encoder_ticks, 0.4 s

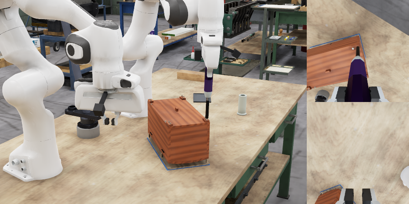R joints 4 -26 -18 149 -9 56 66, 440 -460 299, 0 0 -100, -96 -29 0, 11. L joints 22 16 17 94 -5 71 -112, 570 -27 361, 0 0 -100, 47 -88 0, 28. Camera 1131 -1455 757, -46 83 -32, 88 48 -1
2092,1750,1843,3745,1941,2689,2795,11,2304,2228,2239,3117,1992,2854,776,28

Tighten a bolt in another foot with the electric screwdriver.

2092,1750,1843,3745,1941,2689,2795,11,2304,2229,2239,3127,1990,2843,777,18
